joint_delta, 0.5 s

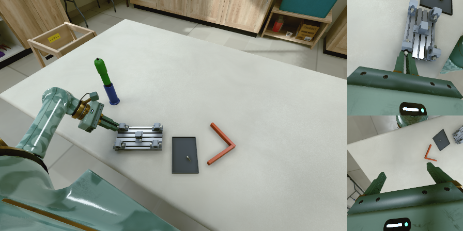R joints 133 45 -91 113 -101 127 -153, 369 -183 467, 1 0 -100, 0 100 0, 110. L joints -7 31 32 89 112 -111 130, 346 435 37, 33 -60 -72, -87 -49 1, 8. Torso joints 337. Base. Camera 131 38 606, 53 31 -79, 50 -87 0

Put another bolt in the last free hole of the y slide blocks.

L500500500500500500500492
